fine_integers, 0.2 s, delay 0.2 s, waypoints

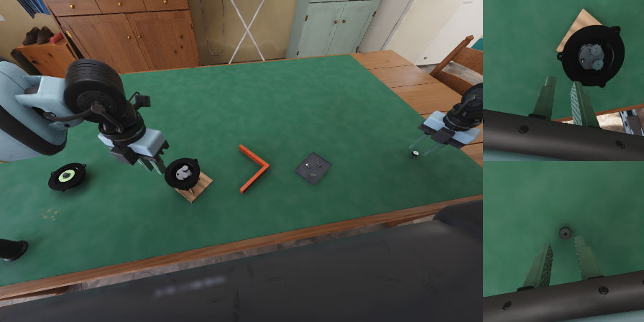R 461 -684 37, 4 -5 -100, -87 -50 -1, 31. L 466 158 137, 0 -1 -100, -44 -90 0, 23. Head -10 55. Camera 200 -13 496, 57 -10 -82, -17 -98 0
46113,-68438,3670,26963,-15563,932,3139,46643,15785,13730,30548,-7126,61,2251,-1755,9587

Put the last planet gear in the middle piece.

46382,-69653,2249,27295,-15761,145,3140,47054,23857,15051,30519,-7257,34,2251,-1739,9596
